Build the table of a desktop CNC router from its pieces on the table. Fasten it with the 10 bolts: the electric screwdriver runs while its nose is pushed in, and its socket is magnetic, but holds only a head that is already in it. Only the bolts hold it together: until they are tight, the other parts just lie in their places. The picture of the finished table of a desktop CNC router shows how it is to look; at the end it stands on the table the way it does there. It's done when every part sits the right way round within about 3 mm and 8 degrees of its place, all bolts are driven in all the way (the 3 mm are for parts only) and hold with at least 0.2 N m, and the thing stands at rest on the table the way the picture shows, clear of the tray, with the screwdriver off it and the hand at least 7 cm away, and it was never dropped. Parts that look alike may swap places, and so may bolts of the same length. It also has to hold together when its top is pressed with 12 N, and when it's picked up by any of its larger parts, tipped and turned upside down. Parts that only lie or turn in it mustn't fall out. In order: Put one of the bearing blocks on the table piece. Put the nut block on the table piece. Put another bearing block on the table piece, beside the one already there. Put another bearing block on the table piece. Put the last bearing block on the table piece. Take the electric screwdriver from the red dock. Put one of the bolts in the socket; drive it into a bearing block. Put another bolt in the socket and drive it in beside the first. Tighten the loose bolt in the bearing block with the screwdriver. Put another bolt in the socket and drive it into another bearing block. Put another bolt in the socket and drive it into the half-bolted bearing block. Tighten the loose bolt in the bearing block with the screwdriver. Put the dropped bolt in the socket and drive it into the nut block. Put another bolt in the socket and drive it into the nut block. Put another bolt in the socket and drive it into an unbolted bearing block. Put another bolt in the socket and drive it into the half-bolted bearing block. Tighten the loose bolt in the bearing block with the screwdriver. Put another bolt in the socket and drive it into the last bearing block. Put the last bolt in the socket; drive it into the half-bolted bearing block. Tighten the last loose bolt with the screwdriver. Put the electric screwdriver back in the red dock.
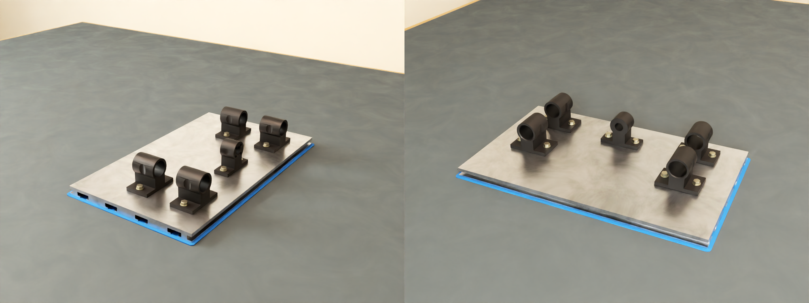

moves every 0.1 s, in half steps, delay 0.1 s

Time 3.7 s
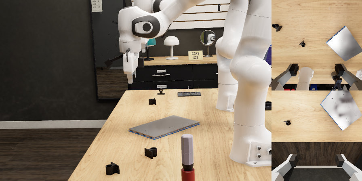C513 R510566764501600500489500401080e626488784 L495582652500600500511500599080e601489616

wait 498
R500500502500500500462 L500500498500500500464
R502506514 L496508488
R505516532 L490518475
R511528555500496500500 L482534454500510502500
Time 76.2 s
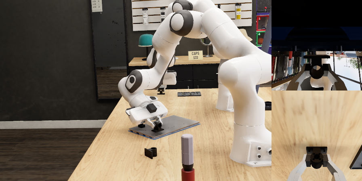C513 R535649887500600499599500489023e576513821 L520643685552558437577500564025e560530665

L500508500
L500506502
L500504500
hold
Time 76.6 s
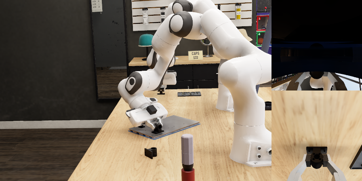C513 R535649887500600499599500489023e576513821 L521645685553557438576500565025e560531666

hold
L500502500
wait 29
L500502500500500500519
hold
hold
hold
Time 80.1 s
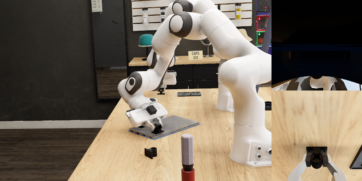C513 R535649887500600499599500489023e576513821 L520645685553557438576500565033e560531666

hold
hold
R500496500 L500496502
R500480500 L495480507
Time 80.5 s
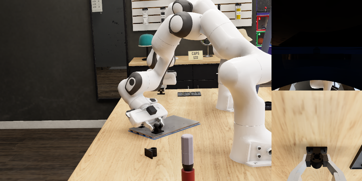C513 R535649887500600499599500489023e576513821 L520645685553557437576500565044e560531666

R499458496 L489462506
R492434479500504500500 L474444488502504502500
R485424458500510500500 L463438464507510505500e516452475
R476436431500518498500 L459450434514520510500
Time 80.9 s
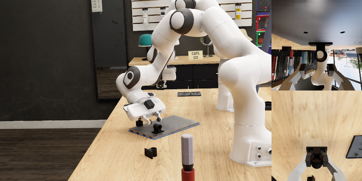C513 R533636882499600500599501485023e582505815 L515634682550560437578500562044e561525662

R473458411500526498500 L459472414518530513500
R469476398500532498500 L459488399523536514500
R468486396500538500500 L461494399527540516500
R468494394500540500500 L461498399531542515500
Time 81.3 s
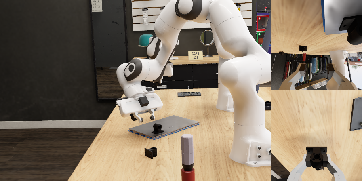C513 R527630863500600500592500462023e587499804 L507630663528573438591499541044e567510650

R470498395500538500500 L463502399533544513500
R470498395498538500500e506490461 L463504399532544509500
R470498395498540500500 L463504401534542507500
R472500395498540500500 L465502400535542504500
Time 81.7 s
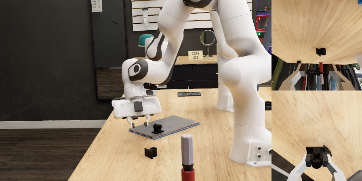C513 R521630843500600500579500439023e588497798 L499631645508586449599499514044e570501638

R476500394500540500500 L465502398535542502500
R480498392500540500500 L465502398535542500500
R482498393498538500500 L465502400532540497500
R483498399498536500500 L466500406530538495500
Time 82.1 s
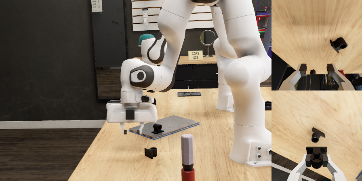C513 R516629818500600500554500416023e590495789 L491631621495597475598499478044e569496621

R486500405498534500500 L469502410529536493500e480502442
R490500406500534500500 L471502412527534491500
R494500406500534500500 L471502414527534489500e479508435
R496498401498536500500 L471500414526538487500
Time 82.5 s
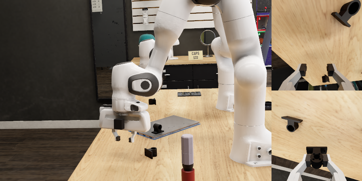C513 R514630800500600500533500406023e591495785 L485631605497600493590499456044e566497612

R497498397498538500500 L472498403528538485500
R500498392498538500500 L469498402527540481500
R506498391500538500500 L469498398525540478500
R510498393500540500500 L469498402522542476500
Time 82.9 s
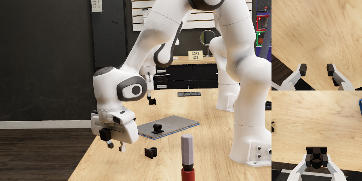C513 R513629775500600500501500400023e592495778 L478631582513598512570499428044e557503597

R514498392498540500500 L471500399520540476500
R519498393498540500500 L471502399520540474500
R525498392498540500500 L471502397517540471500
R531500393498538500500 L472506395513540471500
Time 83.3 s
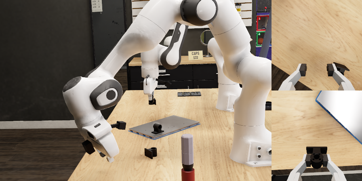C513 R517629753500600500471500404023e594495773 L471631561537591518544500410044e545516586

R535500395500538500500 L472514395510536472500
R540500398500540498500 L480530406506528477500
R542500398498540498500e516504465 L490550427503518483500
R544502399498538500500 L498556452501510492500
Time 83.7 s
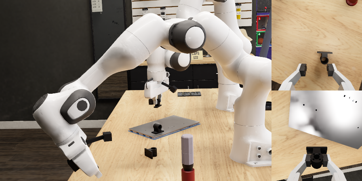C513 R525629731500600500444501417023e597495766 L467637541554583514524500403044e535537577

R544506401500536500500 L505550481499504496500
R543516404500532500500 L506532499
R541524406498524500500
R536538423498516500500
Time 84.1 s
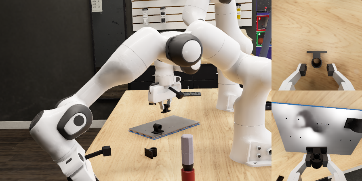C513 R534632710500600501426501433023e598498756 L468644538556582513523500403044e533542576

R522550450 L498498500
R510554476
R503544493500500500500
R500526500
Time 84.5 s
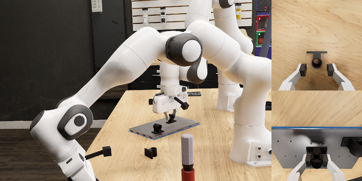C513 R537642703500600501423501436023e595504747 L468644538556582513523500403044e533542576

R498510500
hold
hold
hold
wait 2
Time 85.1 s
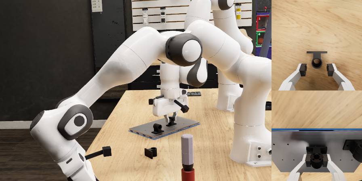C513 R537643703500600501423501436023e595505747 L468644538556582513523500403044e533542576

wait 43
R500502500 L500502500
R500506500 L504508499
R500508498 L506518501
R500506498 L508524501
R500506500 L509524503
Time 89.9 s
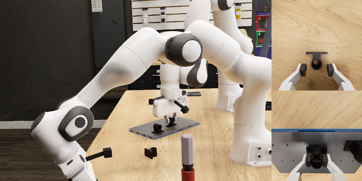C513 R537645703500600501423501436023e594505746 L468646538556582513523500403044e533542576

L508518501
R500504500 L504512501500500500460
L502506500500500500460
R500502500 L500502500500500500460
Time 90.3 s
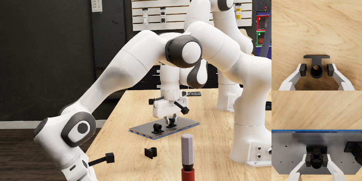C513 R537646702500600501423501436023e594506745 L470650539556582513523500403044e533543575

R500504500
L500500500500500500472
hold
hold
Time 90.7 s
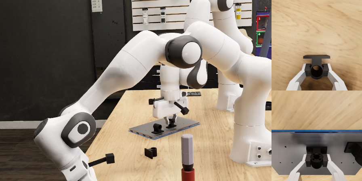C513 R537646702500600501423500436023e594506745 L470650539556582513523500403025e533543575

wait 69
R500502502500500500519
hold
hold
hold
hold
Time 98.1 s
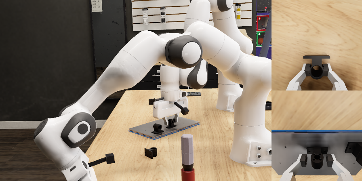C513 R537646703500600501423500436042e593506745 L470650539556582513523500403025e533544575

hold
R500490498 L500490500
R500474498 L500472500
R496454511498498498505 L502448510500498502500
R491438534495496497500 L506428525499494506500
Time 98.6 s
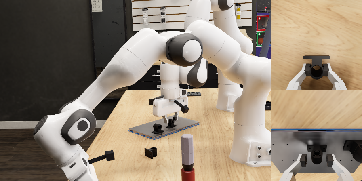C513 R537641703500600500424500435042e595503748 L470645539556582513523500403025e534539576

R484438560493490493500 L513428551496488511500
R479454581487484486500 L517442576495478517500
R475474595485480482497 L520466596491468522500
R474486602483476481500 L521478600488462526500
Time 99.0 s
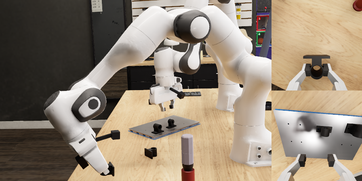C513 R533631719509599492431500427047e597496763 L474633554543589517538499408025e544520582

R475494606482474479500 L521488604487462529500
R475498606484474476500 L522494606485462529500
R475502606486476476500 L522498606482460525500
R473502604488476476500 L521498604480460524500
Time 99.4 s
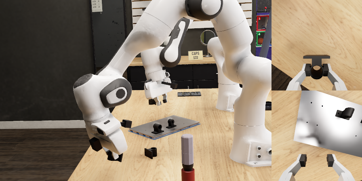C513 R528630741526595483447500415044e593496771 L478631576520597515564499423025e556505593

R473502606487476474500 L521498602477462522500
R473502604489476473500e452522506 L521498602477462522500
R475504604490476475500 L523500602475462518500
R474504602492476475500 L525500599474462516500e525484563
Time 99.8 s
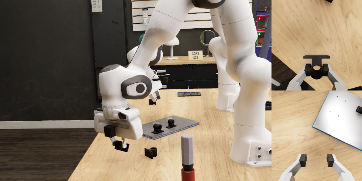C513 R523631762546587481463499407044e583500773 L483631598501600501584500445025e564498604

R474502602494476475500 L522498598474464514500e521488567
R476502597496476474500 L522498594473464511500e519494566
R475502595496476474500 L524498593473464509500
R476502597498478474500 L524498595471464507500e516500558
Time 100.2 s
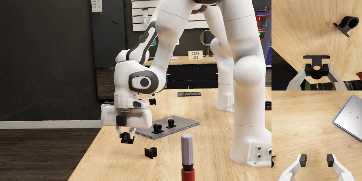C513 R518631783563576487481499402044e571508775 L489630618495598482596500471025e569496617

R476502599498476474500 L524498597470464505500
R474504602500474474500 L525498599468462503500
R475506604499474472500 L527498601468460501500
R479512605501476471500 L527496603469460499500
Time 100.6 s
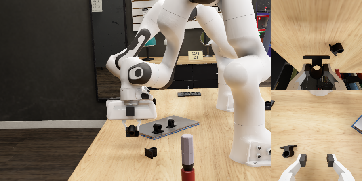C513 R513631802576565497496499400044e562516778 L493630636498593462600500495025e570497626

R487524604504478475500 L527496603469460495500
R498540585503482481500 L526496605468460493500
R509550565502488488500 L528496607468460491500
R516546536 L528496609470460489500
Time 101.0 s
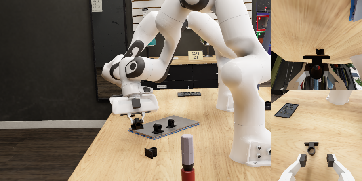C513 R512638823585552508511499401044e550533784 L500629660517580443596500529025e567506644

R516534513 L530498608471460487500
R510518500 L530502608473462482500e468586576
R504508497 L532508606475464482500
L529520603479470483500
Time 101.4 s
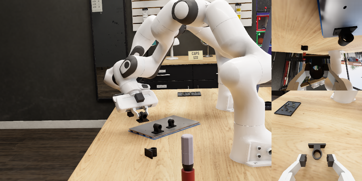C513 R514643825585551509511499401044e549535784 L506629682541565436584501554025e561522659

L525532591486476486500
L519548564492486491500
L510558535
L504554513502496498500
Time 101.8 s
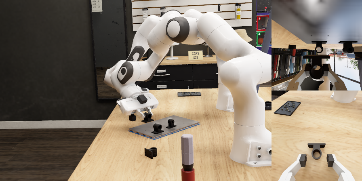C513 R514643825585551510512499401044e549535784 L510637697551558436578501563025e556539667

L501538504502498498500
L498518500
hold
hold
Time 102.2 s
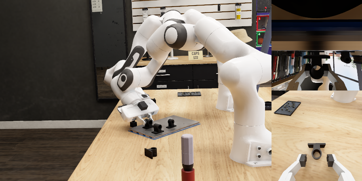C513 R514643825585551510512499401044e549535784 L510642697552557437577500564025e554542668

hold
hold
R500500502
hold
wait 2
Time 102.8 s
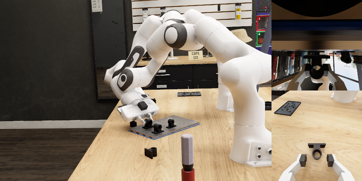C513 R514643825585551510512499401044e549535784 L510642697552558437577500564025e554542668

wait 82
R502504500 L500504500
R506512501e499506492 L500508500500498500500
R511520502 L500510500500498498500
R514524502 L500508500
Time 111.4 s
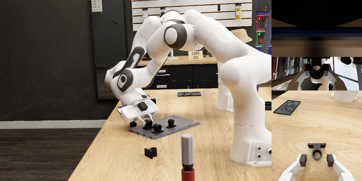C513 R516645825585551509511499401044e549536783 L510644697553557438576500564025e554543668

R512520500 L500508500
R508514499 L500506500
R504508499 L500504500
hold
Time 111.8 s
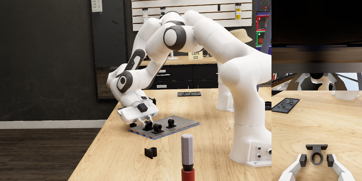C513 R518648825585551510511499401044e548537783 L510645697553557437576499564025e554544668

hold
R500500500500500500460
R500500500500500500460
R500500500500500500460
R500500500500500500466
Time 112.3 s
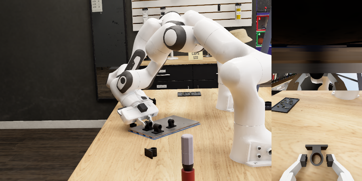C513 R518649825585551510511499401034e548537783 L510645697553557437576500564025e554544668

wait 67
L500502500500500500519
hold
hold
hold
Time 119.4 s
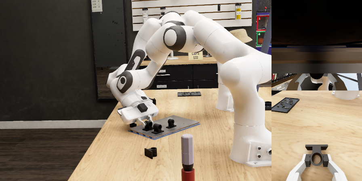C513 R518649825585551509511499401025e548537783 L510645697553557437576500564036e554544668

hold
hold
R500496500 L500496502
R500480500 L497486505
R502460498500498502500 L493470505
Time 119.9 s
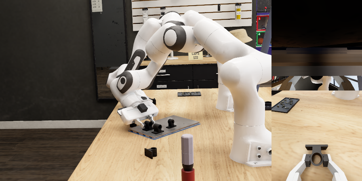C513 R518648825586551509511499401025e549536783 L510645697553557437576500564044e554544668

R501438484499492506500 L489448494500510500500
R500426462498482512500 L491436473500520500500
R497436436494466523500 L501446447500536500500
R498456417491454532500 L509468421498552500500
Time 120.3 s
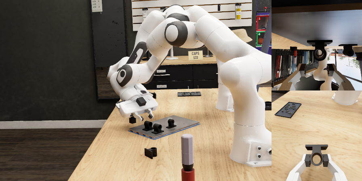C513 R518635820580557517521499402025e559520779 L508634694547557433582499557044e558533665

R499476409488450535500 L516484412496560499500e560416482
R496484405483450533500 L517490410496560501500
R496490405479450532500 L518496412498560500500
R496494403475448533500 L516498412498560500500
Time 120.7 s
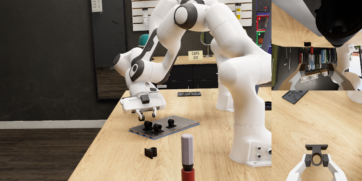C513 R517630801555576535555499416025e576504775 L511630675515555418598500518044e569517660

R500498405472450529500 L516500414498560502500
R506498404470450525500 L516502414498558502500
R512498405467450522500 L516504412498558500500
R519500406465450520500 L518504412498558500500
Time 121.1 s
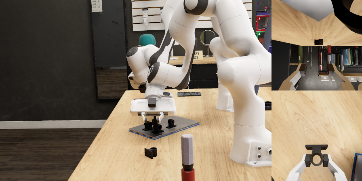C513 R517630780524591534582499443025e589497776 L514631657478554418597500475044e577504649

R525500407462450516500 L516506414500558500500
R529500408462450513500 L514508416500558500500
R533498409461450509500 L510512415498558502500
R540498412460450505500 L505518420498556502500
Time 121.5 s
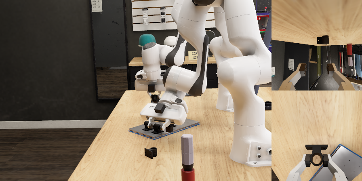C513 R523629760504599514598499478025e597493777 L517632639445553435577500436044e580497636

R545498419462452500500 L497532432498544500500
R551498427465454498500 L491542445500530500500
R555500430464454494500 L488542464500516500500
R557498430464454492500 L486532480
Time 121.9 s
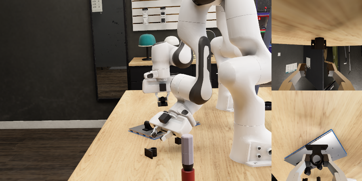C513 R531629745502600490599499510025e601492777 L517638626429552452556500417044e577498636

R563502429465452488500 L489520494
R565504426467450483500
R567512426468452481500
R565522426472458480500
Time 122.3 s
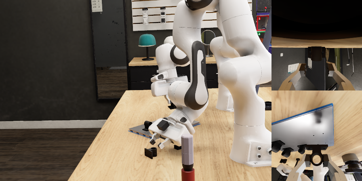C513 R544629730516594469589499545025e602492774 L515643623428552454554500416044e572502641

R553540440481470485500
R534554462488484492500
R517552483e456526465
R505542495
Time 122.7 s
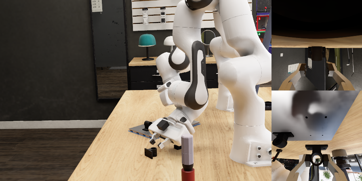C513 R556638717534586461576500565025e592497766 L515643624428552454554500416044e572501641

R498524500
hold
hold
hold
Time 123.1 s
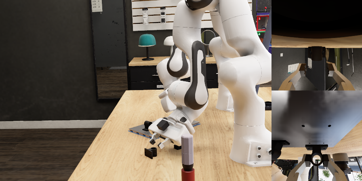C513 R556642717533586461577500564025e589499764 L515643624428552454555500416044e572501641

hold
hold
hold
R500502500
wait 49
L500502500
R500504500502500500500 L498508498
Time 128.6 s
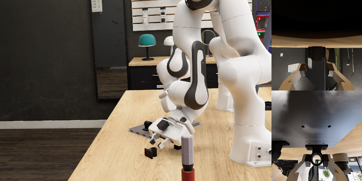C513 R556643717533586461577499564025e589499764 L515643624428552454555500416044e572502641

R500510500502498500500 L493516495e490516524
R500510500502498500500 L491522493
R500508500 L491524493
L493518495
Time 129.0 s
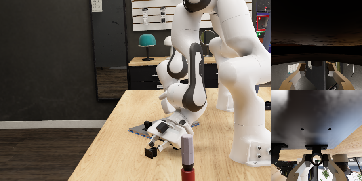C513 R556644717534586462576498565025e588500764 L514646623428552453555500416044e570504645

R500504500 L497512496
hold
hold
L498500500500502500460
